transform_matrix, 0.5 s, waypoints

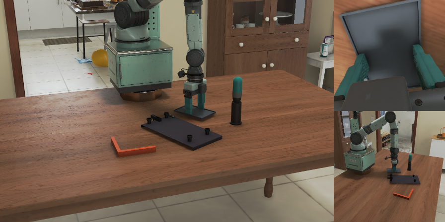R 319 144 25, 0 1 -100, 50 -86 -1, 71. Camera 1975 -530 685, -89 30 -35, 32 95 -1
matrix: 0.864 0.503 -0.003 0.319 0.503 -0.864 0.005 0.144 0.000 -0.006 -1.000 0.025; gripper: 0.071

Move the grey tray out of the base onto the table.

matrix: 0.865 0.502 -0.003 0.319 0.502 -0.865 0.003 0.144 -0.001 -0.004 -1.000 0.022; gripper: 0.084
